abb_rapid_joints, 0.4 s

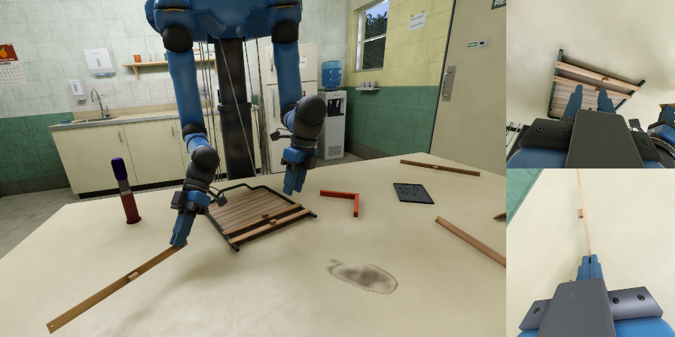R joints -7 11 83 -32 -62 67, 629 -256 66, 57 -41 -72, -73 -65 -21, 3. L joints -12 26 81 14 -110 47, 554 65 121, -9 -21 -97, 51 -85 13, 31. Torso joints 687. Base. Camera 1152 -145 412, -93 16 -33, 19 98 -8
T_ROB_R: MoveAbsJ [-6.7,10.8,82.9,-32.3,-61.6,67.1], vmax, fine, tool0;
T_ROB_R: g_MoveTo 3.4;
T_ROB_L: MoveAbsJ [-11.8,26.2,80.6,13.7,-109.6,46.6], vmax, fine, tool0;
T_ROB_L: g_MoveTo 30.6;
Set_torso [687.4];
Set_base [0.0,0.0,0.0];

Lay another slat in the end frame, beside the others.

T_ROB_R: MoveAbsJ [-14.8,-4.3,99.3,-32.7,-51.5,79.1], vmax, fine, tool0;
T_ROB_R: g_MoveTo 0.0;
T_ROB_L: MoveAbsJ [-16.9,29.6,77.8,27.2,-107.4,67.3], vmax, fine, tool0;
Set_base [0.0,0.1,0.0];
